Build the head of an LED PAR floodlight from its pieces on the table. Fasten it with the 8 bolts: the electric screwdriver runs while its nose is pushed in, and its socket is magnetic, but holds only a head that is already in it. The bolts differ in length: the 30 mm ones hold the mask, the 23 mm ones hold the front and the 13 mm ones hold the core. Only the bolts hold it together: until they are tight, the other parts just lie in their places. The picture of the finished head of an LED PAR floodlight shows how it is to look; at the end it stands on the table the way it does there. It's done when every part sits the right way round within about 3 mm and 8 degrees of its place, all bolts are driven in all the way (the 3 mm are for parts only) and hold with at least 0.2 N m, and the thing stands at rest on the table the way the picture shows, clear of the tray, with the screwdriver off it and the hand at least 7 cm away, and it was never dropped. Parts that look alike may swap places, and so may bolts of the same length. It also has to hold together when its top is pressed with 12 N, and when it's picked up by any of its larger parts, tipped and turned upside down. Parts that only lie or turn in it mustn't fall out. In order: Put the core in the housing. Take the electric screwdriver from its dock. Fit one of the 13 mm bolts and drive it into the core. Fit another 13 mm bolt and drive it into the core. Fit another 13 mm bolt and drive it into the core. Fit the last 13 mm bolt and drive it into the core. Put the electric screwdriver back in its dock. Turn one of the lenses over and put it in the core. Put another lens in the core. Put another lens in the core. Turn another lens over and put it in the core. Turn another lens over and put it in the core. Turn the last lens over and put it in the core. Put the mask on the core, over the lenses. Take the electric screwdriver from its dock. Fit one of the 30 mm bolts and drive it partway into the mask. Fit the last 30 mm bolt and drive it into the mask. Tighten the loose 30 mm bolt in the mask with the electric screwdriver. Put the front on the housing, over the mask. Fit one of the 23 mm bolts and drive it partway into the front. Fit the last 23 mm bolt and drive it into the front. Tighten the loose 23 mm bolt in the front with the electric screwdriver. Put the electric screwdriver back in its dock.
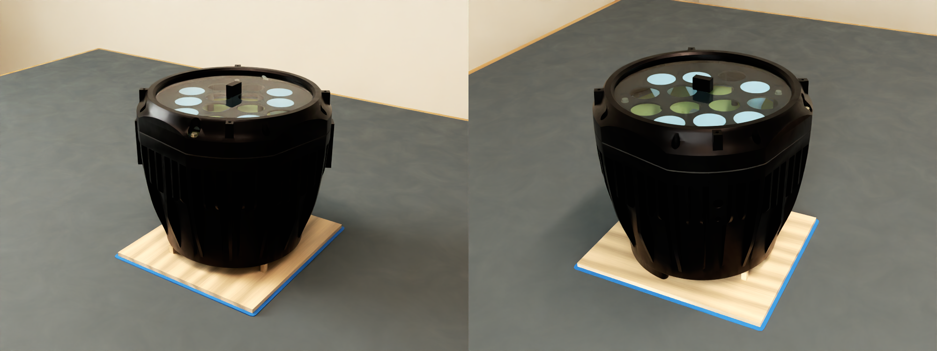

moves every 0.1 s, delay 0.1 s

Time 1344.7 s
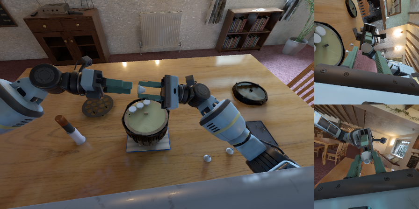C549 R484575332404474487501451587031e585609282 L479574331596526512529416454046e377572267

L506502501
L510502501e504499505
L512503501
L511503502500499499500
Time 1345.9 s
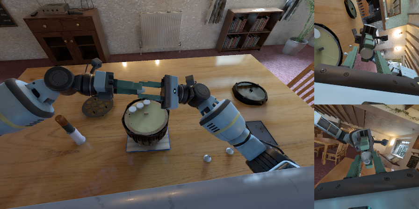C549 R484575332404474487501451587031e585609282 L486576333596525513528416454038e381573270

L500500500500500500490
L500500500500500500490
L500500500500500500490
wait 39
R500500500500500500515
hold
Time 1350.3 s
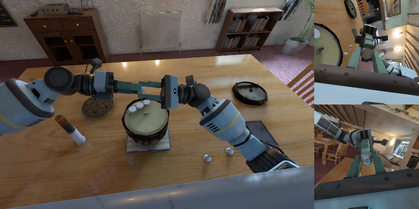C549 R484575332404474487501451587031e585609282 L486576333596525513528416454031e381573270

hold
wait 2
R503501500 L498499499
R508502501 L495499499
R515505501500500498500 L493501498500500503500
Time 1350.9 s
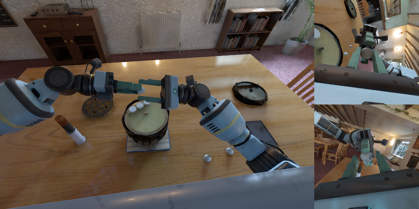C549 R485576332404474487501451587046e585609281 L486576332596525513528416454031e380573270

R521510501500500495505e521495496 L492504498499499506500
R528515499501500491500 L493509497497498511500
R534521497502500487500 L494515497495498517500e495472506
R537526495502500483497 L496520497494497523500
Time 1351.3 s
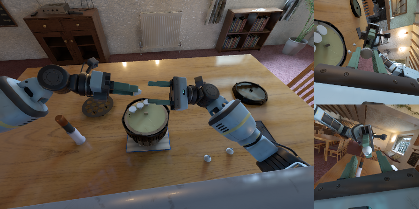C549 R494580332402482487498450587051e594607280 L483578331593534514537418456031e378569269

R538530493502500479500e543475493 L498525497493496528500
R539533491503500477500 L499527496492496531500
R541535491503500476500 L498527495492495532500
R541536490503500475500 L497527494492495532500
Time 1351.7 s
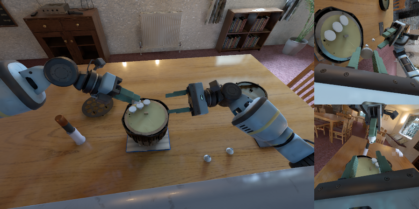C549 R510592329401512488483450585048e612597276 L481588330572569512568435467031e381554276

R541532489503499475500 L497526495492495532500e535471527
R542531489503499475500 L497525496493495531500
R544532490503500476500 L497524495494496529500
R544534491503500476500e521474490 L497523495494497524500
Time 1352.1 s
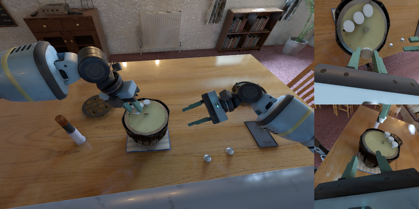C549 R529607325413548489465456583048e626585271 L480600328531595507593471479031e395542288

R543534492503500475500 L497521497495497518500
R544533491503500475500 L498519499497498511500
R545532491503500476500 L500516500499499506500
R545532491503500476500 L501512500
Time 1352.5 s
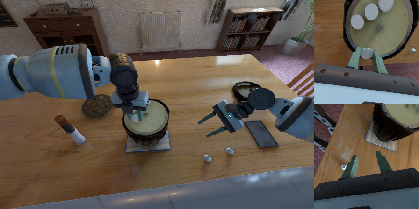C549 R548622321437577492451468581048e633575266 L479609326503600500599497484031e409541294

R545532491502500475500 L501508500e503501501
R545532490502500475500 L500505500
R544530490503500476500
R539526491503500479500
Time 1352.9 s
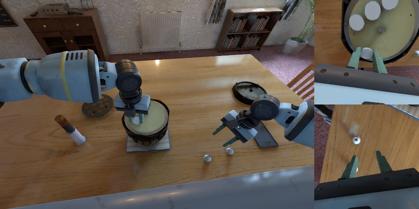C549 R568636317469595496442485580048e637571262 L479613326501600500599499484031e411542295

R533520493502500482500
R525514495501500486500
R518510497501500490500
R510505499501500495500
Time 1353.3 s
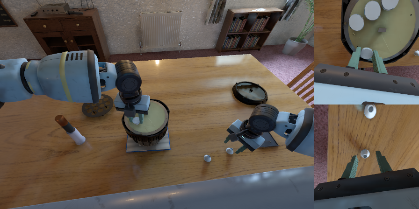C549 R583646313496600499440498580048e638570260 L479613326501600500599499484031e410542295

hold
R500500500
hold
hold
hold
hold
R500500500
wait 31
L500501500
L500503500
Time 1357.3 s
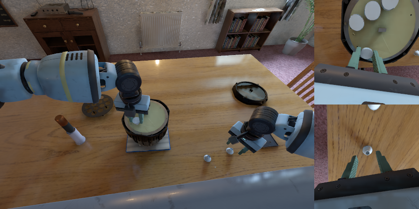C549 R586647313500600500440500580048e638570260 L479613326501600500599499484031e410542295

L500505500
L500504500
L499503500
L499503500
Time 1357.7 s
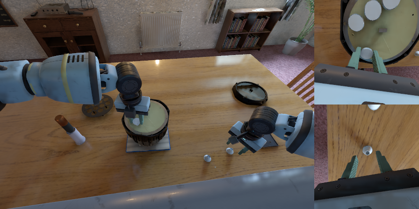C549 R586647313500600500440500580048e638570260 L479615326501600500599499484031e411543295

hold
L500501500
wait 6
L500499500
hold
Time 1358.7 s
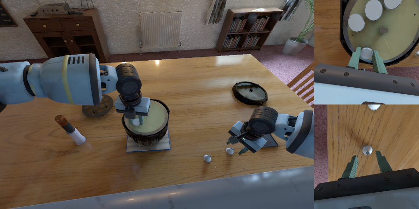C549 R586647313500600500440500580048e638570260 L479616326501600500599499484031e410543295

hold
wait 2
L501501500
hold
hold
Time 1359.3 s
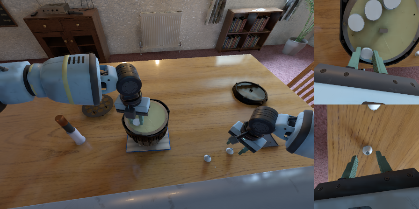C549 R586647313500600500440500580048e638570260 L479616326501600500599499484031e410543295

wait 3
L500500500500500500514
L500500500500500500511
hold
hold
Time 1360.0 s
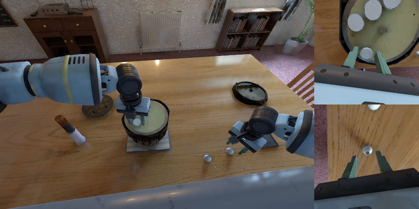C549 R586647313500600500440500580048e638570260 L479616326501600500599499484042e411543295

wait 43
R500503500 L500499500
R500506500 L500498500
R500510500 L500496500
R501513501 L500493500
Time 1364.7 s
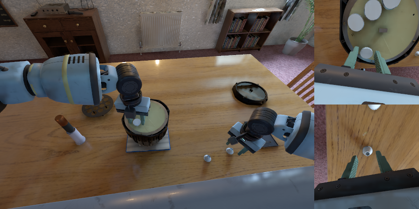C549 R586649313500600500440500580048e638571260 L479615326501600500599499484042e411543295

R500516501 L500490500
R499518500 L500488501
R500516500 L500487501
R500511500 L500487500
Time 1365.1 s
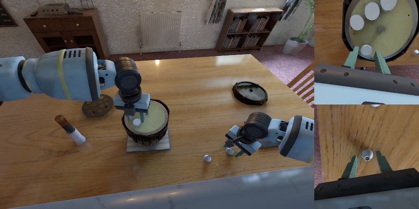C549 R586656313500600499440500580048e636574261 L479611327501600500599499484042e410541295

R500506501 L500489499
R501503501 L500491499
L500494500
R500501500
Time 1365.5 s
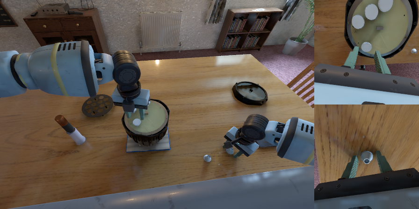C549 R586659314500600500440500580048e635576261 L479606326501600500599499484042e410539294

hold
hold
R500500500500500499460
R500500500500500499460
R500500500500500500460
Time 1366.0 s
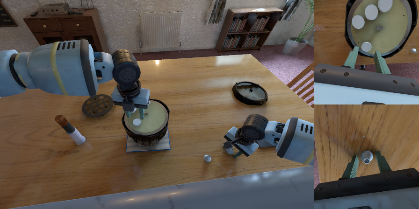C549 R586659314501600500440501580038e635576261 L479606326501600500599499484042e410539294

R500500500500500500469
hold
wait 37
L500500500500500500504
R500498500 L500498500500501497500
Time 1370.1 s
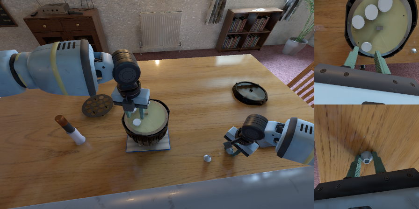C549 R586659314501600500440501580031e635576261 L479606326501600500599499484042e410539294

R500494500 L500495501501501493500
R497489501500500502500 L501489502503502487500e477501490
R492484502499500504500 L501484503505503481500
R484478502499500507500 L502480504506504474500
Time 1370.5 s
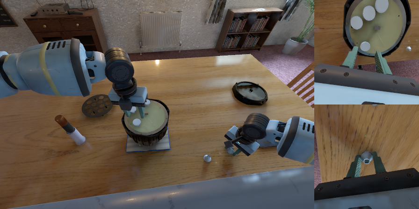C549 R585656314500600500440500580031e636575261 L479604327512599502598489482046e404539292

R476474503498500511500 L502477504507505468500
R468471506498500515500 L501472505508505466500e456524470
R461471508498500519500 L501469505509506465500
R457470507497500522500 L501468504509506465500
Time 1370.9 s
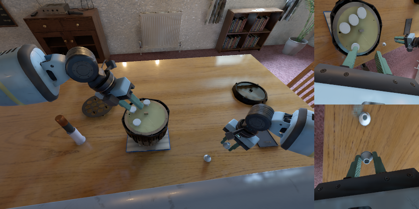C549 R576645316484599498441492580031e636573262 L480593329554584510582450472046e386547281

R456470506497499522500 L500469504508505466500
R455470506497500522500e494504508 L499473504507504470500
R454470507497500523500 L498477504506504474500
R455469508498500523500 L498481503505503480500
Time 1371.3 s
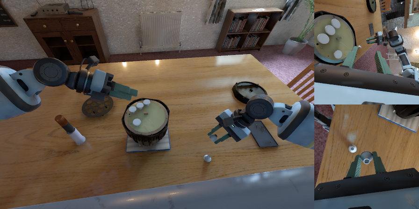C549 R556632318453588493445477581031e634575265 L480580330587547513548422459046e377562270

R455468508497500523500 L498489501503502487500
R456466508497500523500 L499493500501501493500
R456467508497500523500
R457467508498500523500 L501500500
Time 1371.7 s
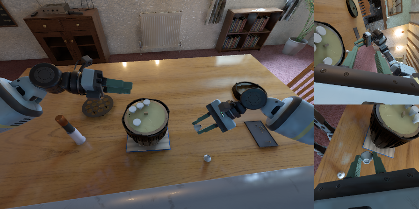C549 R536618322426566490456463582031e629581270 L479574331596527512529416454046e377571267

R456464507498500523500
R456464507497500523500e477521512
R457465507497500523500
R459467508497501522500
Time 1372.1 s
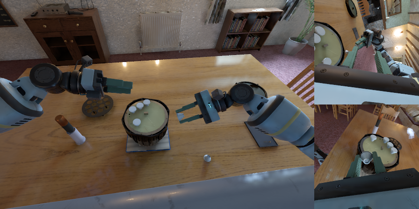C549 R517602325408536488470453583031e619590275 L479574331596526512529416454046e377571267

R459468509497501522500
R460469509497500523500
R461469508498500522500
R466472507498501519500
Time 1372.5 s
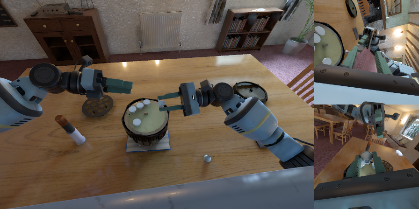C549 R499588329401503487487450586031e603602279 L479574331596526512529416454046e377571267

R472477505498501516500e466514504
R480483504499500512500
R486488503499500508500
R493494501499500504500
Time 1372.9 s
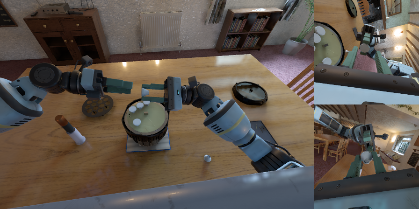C549 R486577332403478487500450587031e587609281 L479574331596526512529416454046e377571267

R497498500
R500500500
hold
hold
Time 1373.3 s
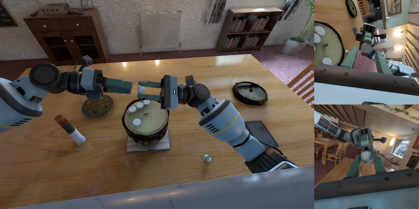C549 R484575332404474487502451587031e585610281 L479574331596526512529416454046e377571267

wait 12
L501500500
L504501500
L508502500501500499500
L510503501501499499500e503500504
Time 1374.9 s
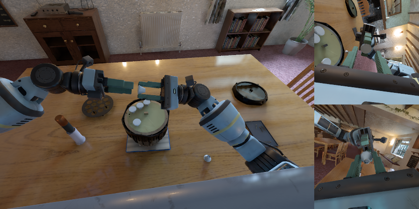C549 R484575332404475487501451587031e585610281 L480574331596526512529416454046e377571267

L510504502
L510503501500499499500
L509503501
L506503500
